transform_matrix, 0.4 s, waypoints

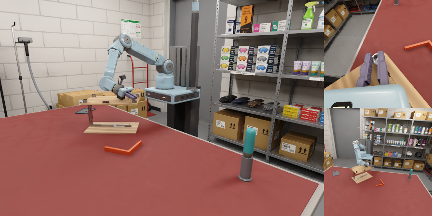R 563 276 205, -32 88 -34, 94 34 1, 12. Base. Camera 1219 1221 450, -66 -71 -26, -73 68 1
matrix: -0.126 0.941 -0.315 0.563 0.321 0.339 0.884 0.276 0.939 0.010 -0.345 0.205; gripper: 0.012
base: 0.000 0.000 0.000

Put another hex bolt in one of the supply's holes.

matrix: -0.126 0.941 -0.316 0.563 0.321 0.339 0.884 0.276 0.939 0.010 -0.345 0.208; gripper: 0.020
